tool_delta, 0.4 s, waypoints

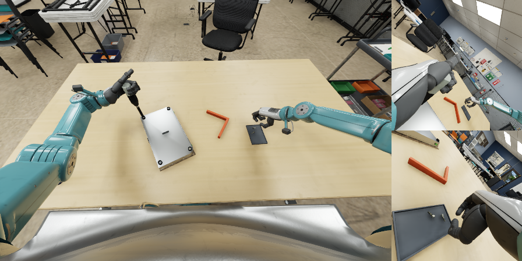R 324 579 410, -6 100 6, -64 -8 76, 4, tips 18 33 106, 18 61 108, 7 44 74. L -223 371 418, 95 -7 -31, -32 -2 -95, 0, tips 66 -94 80, 21 -41 77, 5 -38 74. Base. Head -1 58. Camera 1368, 0 84 53, 100 0 0

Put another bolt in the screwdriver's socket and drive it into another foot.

R500500500501500500501t500501500i500500500m500500499 L494501500501501499500t499499499i500499494m500497494 B500500500
